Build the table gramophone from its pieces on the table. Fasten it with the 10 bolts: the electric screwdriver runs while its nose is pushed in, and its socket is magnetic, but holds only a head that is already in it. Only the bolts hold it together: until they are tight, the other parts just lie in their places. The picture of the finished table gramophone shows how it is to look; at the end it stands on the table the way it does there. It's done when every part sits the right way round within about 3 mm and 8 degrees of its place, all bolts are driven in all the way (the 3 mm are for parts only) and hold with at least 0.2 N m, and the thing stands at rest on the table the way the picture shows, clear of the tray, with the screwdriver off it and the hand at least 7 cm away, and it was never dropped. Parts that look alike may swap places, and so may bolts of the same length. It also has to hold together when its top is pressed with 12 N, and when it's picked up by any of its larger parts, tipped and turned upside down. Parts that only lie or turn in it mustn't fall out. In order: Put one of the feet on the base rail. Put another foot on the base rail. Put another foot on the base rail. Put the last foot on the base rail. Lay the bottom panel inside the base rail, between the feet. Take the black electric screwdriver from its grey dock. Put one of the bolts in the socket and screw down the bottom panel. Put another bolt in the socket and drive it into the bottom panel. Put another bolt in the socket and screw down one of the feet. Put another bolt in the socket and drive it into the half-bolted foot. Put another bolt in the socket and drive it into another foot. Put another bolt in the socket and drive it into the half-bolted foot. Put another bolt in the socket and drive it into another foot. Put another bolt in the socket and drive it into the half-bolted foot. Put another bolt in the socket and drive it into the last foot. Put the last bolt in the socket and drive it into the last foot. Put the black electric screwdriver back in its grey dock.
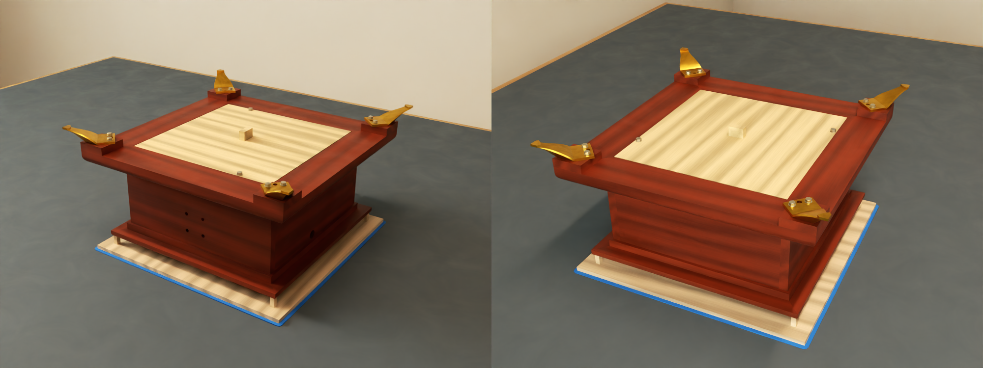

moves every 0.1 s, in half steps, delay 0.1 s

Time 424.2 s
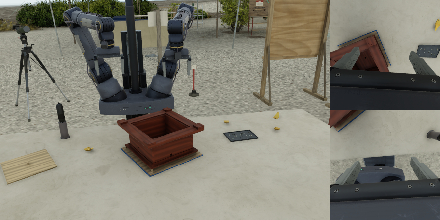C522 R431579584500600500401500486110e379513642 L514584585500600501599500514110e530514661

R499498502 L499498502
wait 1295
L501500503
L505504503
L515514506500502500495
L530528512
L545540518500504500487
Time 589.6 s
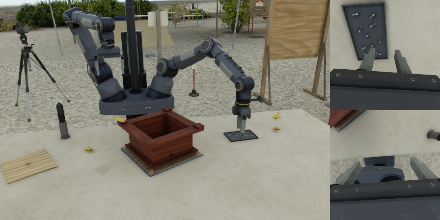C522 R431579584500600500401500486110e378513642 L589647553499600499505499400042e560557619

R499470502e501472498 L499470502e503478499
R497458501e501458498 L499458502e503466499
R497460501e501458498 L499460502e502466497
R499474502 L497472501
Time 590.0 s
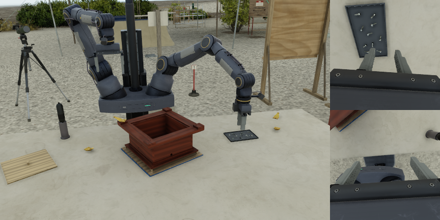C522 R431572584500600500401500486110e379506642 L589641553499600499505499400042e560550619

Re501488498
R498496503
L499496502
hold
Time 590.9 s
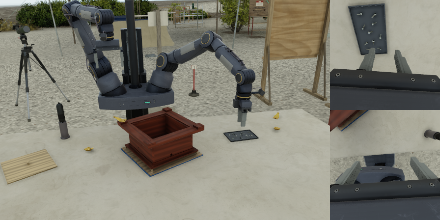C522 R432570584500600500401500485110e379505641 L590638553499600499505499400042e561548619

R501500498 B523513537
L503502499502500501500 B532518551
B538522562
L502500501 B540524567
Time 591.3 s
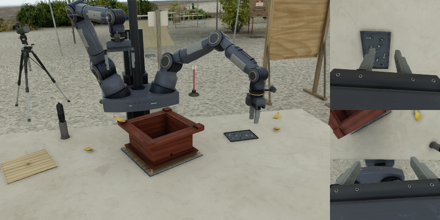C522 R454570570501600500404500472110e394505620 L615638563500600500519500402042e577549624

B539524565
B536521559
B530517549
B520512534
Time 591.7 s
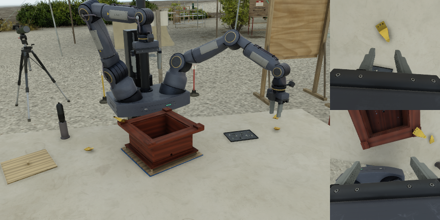C522 R485570560500600500411500455110e416505598 L644639580499600500536500407042e595549634

B509505515
hold
hold
hold
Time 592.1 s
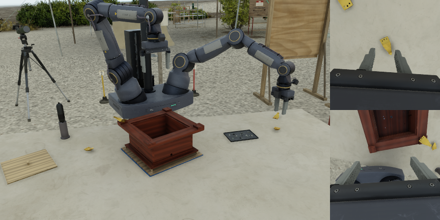C522 R488570559500600500412500453110e419505595 L648638583499600499538500408042e598548636

hold
hold
hold
hold
hold
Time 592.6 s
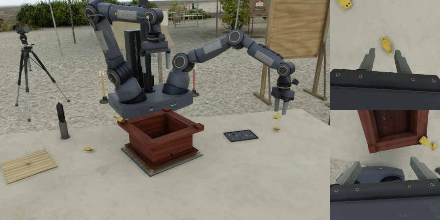C522 R489570559500600500412500453110e420505595 L648639583499600500538500408042e598549635

L497498501
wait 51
R496498500 L499500502500498500500
R491498495 L497504501500492500500
R478500485500498500496 L496516500500480500500
R461500476500496500500 L493532496500462500500
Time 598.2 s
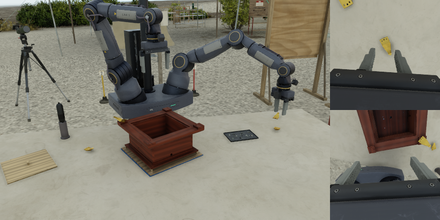C522 R487570557500600500412500452110e419505595 L648640583499600500545500411042e598549635

R440500464500494500490 L491546495500448500500
R424500452500492500500 L491552492501442498500
R412500448500492500495 L491550495501448498500
R408500452500494500500 L495540497498464499500
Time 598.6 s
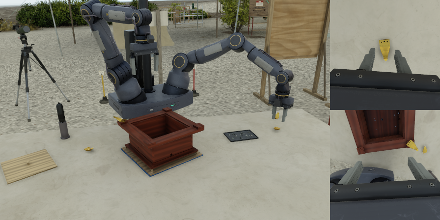C522 R472570547500600500415501448095e414505599 L646651582499600500575501434042e598554630

R403502456500494500495 L497528501498480499500
R402504463498492499500 L498514503
R406514472497492501495 L496504502
R415530479499492502500
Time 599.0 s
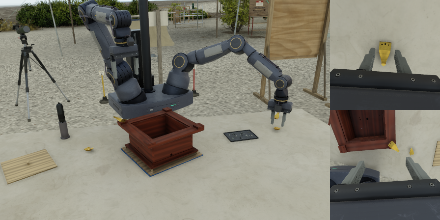C522 R452572539501600500418501443085e409506605 L646655582500600500581500441042e599556630

R426548485499492502494
R438566492500492500500
R442580497500492500495
R443586500500492500500
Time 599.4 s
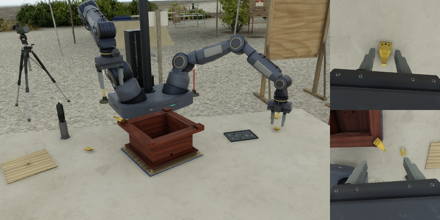C522 R438586537501600500421501438074e409506607 L646655582500600500581500441042e599556630

R443586500499492502495
R443588500499492502500
R445584499500492500494
R444584501498492499500
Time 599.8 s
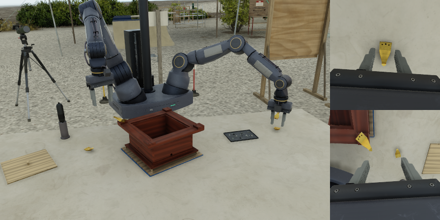C522 R426605536500600500425500434063e412505602 L646655582500600500581500441042e599556630

R446586506498492499494
R449588513500492500500
R453588515499492502495
R455588514499492502500
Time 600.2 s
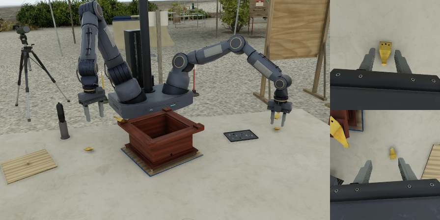C522 R415624538500600500429500429052e414507591 L646655582500600500581500441042e599556630

R455590514498492499494
R451594514498492499500
R455588511499492502496
R462580511500494500500
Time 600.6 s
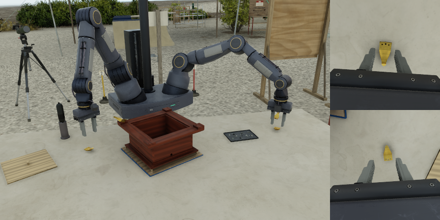C522 R406644540500600500434500425042e413515574 L646655582500600500581500441042e599556630

R474564509500496500500
R484548507
R494530503497498501500
R496514502
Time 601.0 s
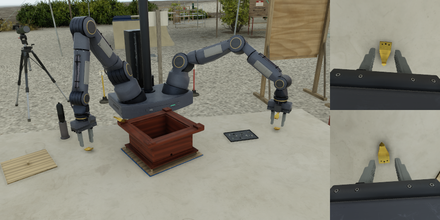C522 R402655541500600500435500424042e410522566 L646655582500600500581500441042e599556630

R499504502500498500500
hold
R499500502500500500500
hold
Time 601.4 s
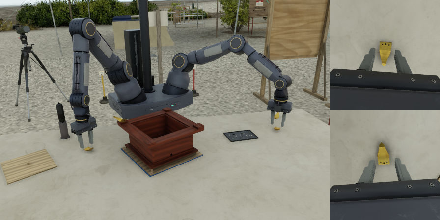C522 R402655541500600500436500423042e409523565 L646655582500600500581500441042e599556630

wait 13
L499500502
R499502502 L499502502
R502508501 L501508503
R503516502 L501516503500502500500
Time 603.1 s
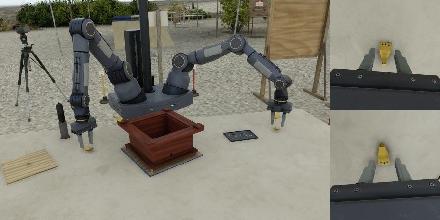C522 R402656542500600500436500423042e409523565 L646656582500600500581500441042e599556630

R503518502 L499520502
R502514501 L499516502
R500512500 L499512502
R499510502 L499510502
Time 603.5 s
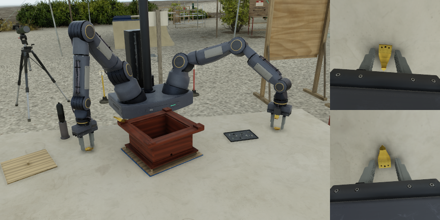C522 R403660542500600500436500423042e409526562 L646660582500600500580500441042e599559629

R499508502 L499508502
R501504503 L499504502
L499502502
hold
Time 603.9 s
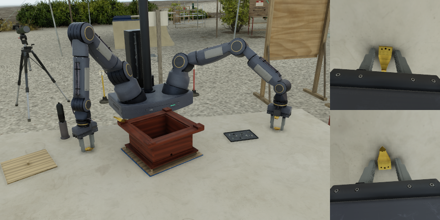C522 R403661542500600500436500423042e409527561 L646661582500600500580500441042e600559629

R499500502500500500460 L499500502500500500460
R499500502500500500460 L499500502500500500460
R499500502500500500460 L499500502500500500460
L499500502500500500467
R497500501500500500464
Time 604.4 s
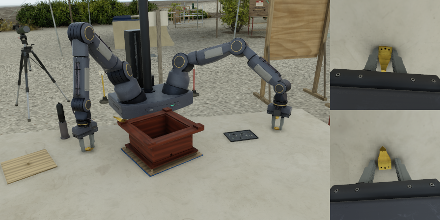C522 R403661542500600500436500423029e409527561 L646661582500600500580500441028e600559629

hold
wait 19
L499498502
L499496502
L497486501
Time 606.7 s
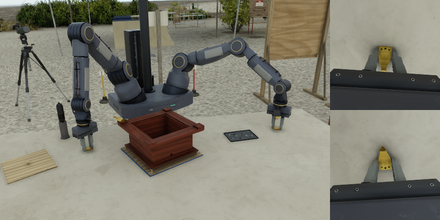C522 R403661542500600500436500423028e409527561 L646661582500600500580500441028e600559629

L492474498500496500500
L480464491500490500500
L461460483500480500500
L442460472500472500500
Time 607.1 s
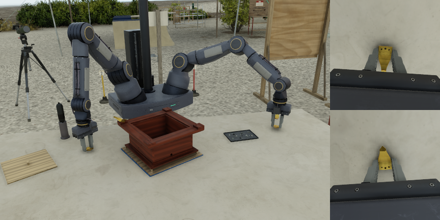C522 R403661542500600500436500423028e408527561 L644656581500600500583500445028e597553629

L425464462500464500500
L418468458500460500500
L415468456500456500500
L416468457501456503500
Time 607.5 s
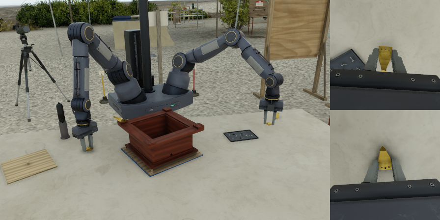C522 R403661542500600500436500423028e409527561 L628649572500600500595500469028e588543623

L413468455501456503500
L415468456500458500500
L419466456500458500500
L419468456500458500500
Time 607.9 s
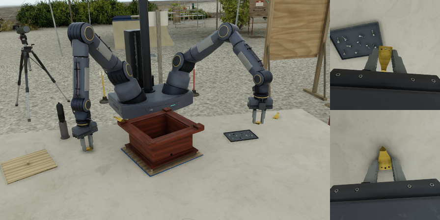C522 R403661542500600500436500423028e409527561 L610642563500600500600500500028e578535617

L415468456500456500500
L412468457500456500500
L415466454499456502500
L418466454500458500500
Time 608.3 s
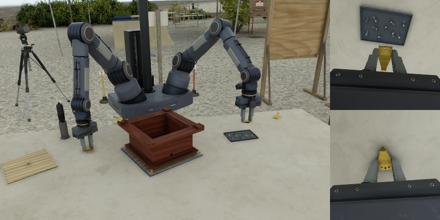C522 R403661542500600500436500423028e409527561 L592636553500600501595500532028e567530612

L419468456500458500500
L418470458500456500500
L418472458499456502500
L417470455499458502500
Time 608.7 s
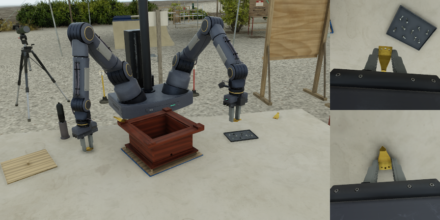C522 R403661542500600500436500423028e409527561 L575629543499600501579500561028e555528607

L417468455500458500500
L415466454500456500500
L415466454500456500500
L416468457500458500500
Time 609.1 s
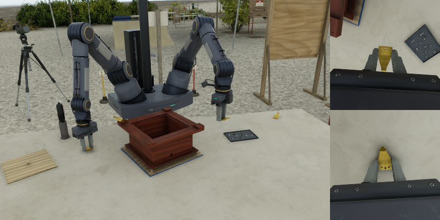C522 R402661542500600500436500423028e409527561 L557622533499600501556500583028e543528602

L416468457498458499500
L423472461498462499500
L434480470500466500500
L450492479499474502500
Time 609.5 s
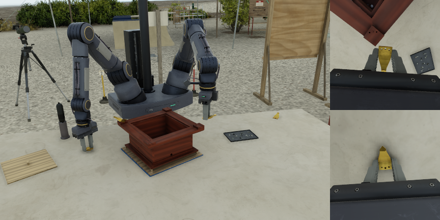C522 R402661542500600500436500423028e409527561 L540617524500600501530499595028e532531597

L472504489499486502500
L487508495499494502500
L497506501
L501504503
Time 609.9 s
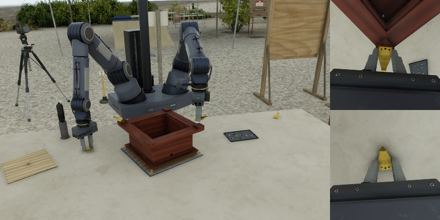C522 R402661542500600500436500423028e409527561 L534617522499600501520500598028e529533596

hold
hold
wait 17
L501500503
L501506503
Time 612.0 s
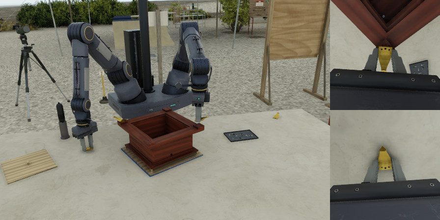C522 R402661542500600500436500423028e409527561 L534618522499600501520500598028e530533596

L501514503
L501520503
L501520503
L501512503
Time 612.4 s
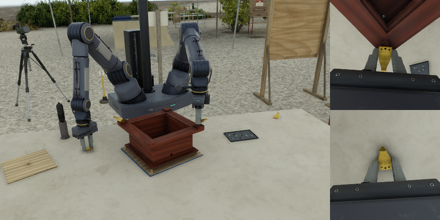C522 R402661542500600500436500423028e409527561 L534621522499600501520500598028e530534595

L501504503
L501502503
L501504503
hold
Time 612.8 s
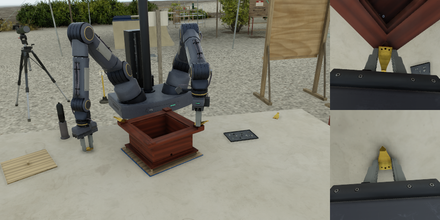C522 R402661542500600500436500423028e409527561 L534623522499600501520500598028e530534594

L501502503
L501502503
L501504503
hold
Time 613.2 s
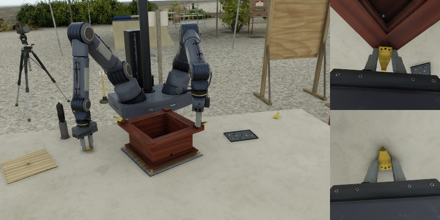C522 R402661542500600500436500423028e409527561 L534624522499600501520500598028e530535594

L499502502500500500500
hold
hold
hold
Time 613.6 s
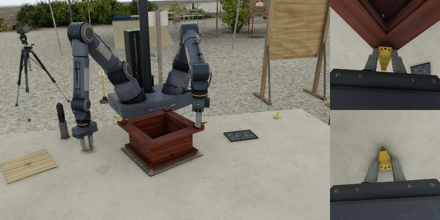C522 R402661542500600500436500423028e409527561 L534624522499600501520499598028e529535594

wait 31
L499502502500500500515
L499502502500500500514
hold
hold
hold
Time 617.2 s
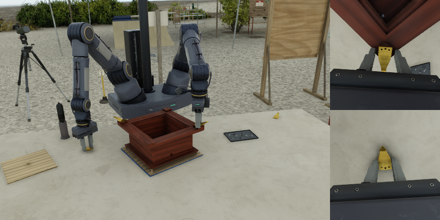C522 R402661542500600500436500423028e409527561 L534624522499600501520500598042e529535594

hold
R502498501 L501500503
R502494501 L501496503
R502486501 L500488504
R504472500497502501500 L500470504500502500500
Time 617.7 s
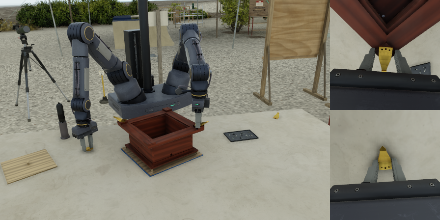C522 R402660541500600500436500423028e409526562 L534624522499600501520499598042e529534594

R514456496497506501500 L502454505500506500500
R526442487500512500500 L508440507500514500500
R537430480500518500500 L515442513500520500500
R545422473500522500500 L532454525499528502500
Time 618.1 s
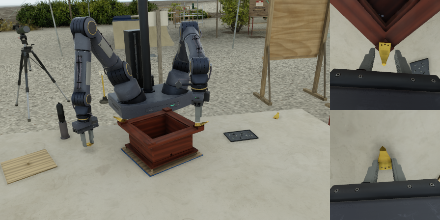C522 R406651539500600499431500428028e415517569 L535614523500600501528499596042e531530598

R549422470500524500500 L549480539500532500500
R551422467500526500500 L565504551500534500500
R554420466500528500500 L575520559500536500500
R555420464501528498500 L580526561500534500500
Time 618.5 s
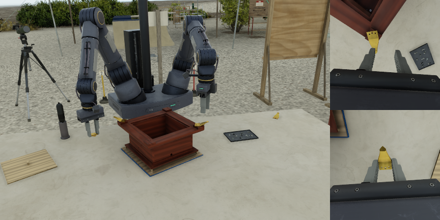C522 R417634532500600499419499441028e420510579 L546611531499600501549500587042e539524605

R556422463501528498500 L581528564500534500500
R557432461500528500500 L580528566500534500500
R562444459500526500500 L582528567500536500500
R570460454500526500500 L584530566500536500500
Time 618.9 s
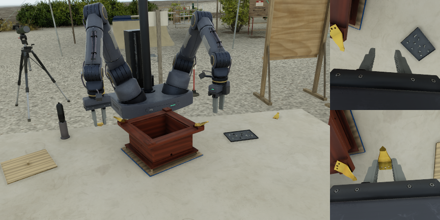C522 R429618524500600499409500459028e423508583 L563617544499600500570500571042e551521613

R574478450500528500500 L581530564500534500500
R581492447500528500500 L581530564501534498500
R584498444498528499500 L581528564500536500500
R587498444498528499500 L580528566500536500500
